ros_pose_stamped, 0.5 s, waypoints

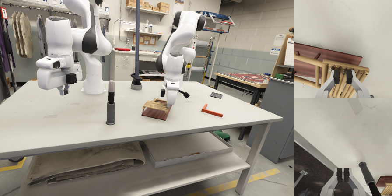R 577 -506 171, 0 1 -100, -80 60 1, 3. L 550 21 78, -1 1 -100, 91 -41 -1, 13. Camera 1292 -425 406, -87 36 -33, 35 93 10
right_pose: {position: {x: 0.5765, y: -0.5064, z: 0.1712}, orientation: {x: 0.445, y: -0.896, z: -0.004, w: 0.000}}
right_gripper: {position: 0.0027}
left_pose: {position: {x: 0.5501, y: 0.0212, z: 0.0780}, orientation: {x: -0.838, y: -0.545, z: 0.001, w: 0.005}}
left_gripper: {position: 0.0133}

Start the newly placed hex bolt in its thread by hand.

right_pose: {position: {x: 0.5765, y: -0.5064, z: 0.1712}, orientation: {x: 0.446, y: -0.895, z: -0.002, w: 0.001}}
right_gripper: {position: 0.0064}
left_pose: {position: {x: 0.5498, y: 0.0201, z: 0.0787}, orientation: {x: -0.410, y: -0.912, z: 0.000, w: 0.005}}
